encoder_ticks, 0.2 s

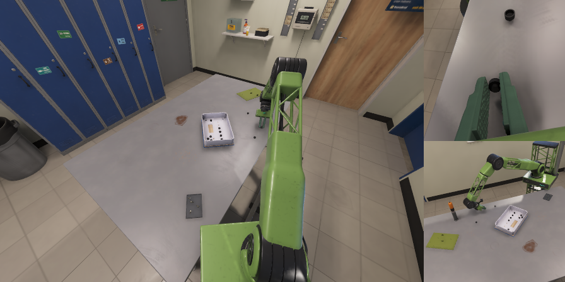R joints 18 62 75 -1 88 0, 831 -245 16, -68 21 -71, 30 95 -1, 16. Torso joints 583. Base. Head -4 46. Camera 20 189 745, 69 -5 -72, -7 -100 0
2247,2749,2903,2038,3049,2049,16,583,0,0,2048,2003,2571

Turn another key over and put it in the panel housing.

2248,2793,2844,2040,3173,2046,7,583,0,0,2048,2002,2571
